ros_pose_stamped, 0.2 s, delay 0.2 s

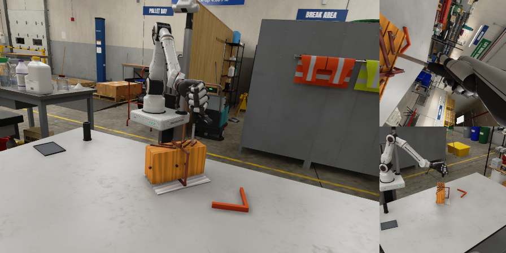R 500 589 312, 89 34 -30, -33 94 6, 0, tips 91 136 113, 31 56 105, 8 51 79, -17 53 73, -42 62 70. Base. Camera 1173 1024 503, -81 -51 -30, -56 82 10
pose: {position: {x: 0.4999, y: 0.5887, z: 0.3124}, orientation: {x: -0.119, y: 0.797, z: 0.125, w: 0.579}}
gripper: {position: 0.0000}
thumb: {thumb_x: 0.0909, thumb_y: 0.1364, thumb_z: 0.1129}
index: {index_x: 0.0305, index_y: 0.0564, index_z: 0.1046}
middle: {middle_x: 0.0077, middle_y: 0.0514, middle_z: 0.0795}
ring: {ring_x: -0.0167, ring_y: 0.0530, ring_z: 0.0734}
little: {little_x: -0.0418, little_y: 0.0621, little_z: 0.0704}
base: {forward: 0.0000, left: 0.0000, turn_left: 0.000}

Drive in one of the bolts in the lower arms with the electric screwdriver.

pose: {position: {x: 0.4997, y: 0.5887, z: 0.3108}, orientation: {x: -0.119, y: 0.799, z: 0.125, w: 0.577}}
gripper: {position: 0.0005}
thumb: {thumb_x: 0.0909, thumb_y: 0.1353, thumb_z: 0.1134}
index: {index_x: 0.0309, index_y: 0.0582, index_z: 0.0994}
middle: {middle_x: 0.0077, middle_y: 0.0538, middle_z: 0.0789}
ring: {ring_x: -0.0174, ring_y: 0.0555, ring_z: 0.0718}
little: {little_x: -0.0419, little_y: 0.0630, little_z: 0.0699}
base: {forward: 0.0000, left: 0.0001, turn_left: 0.000}
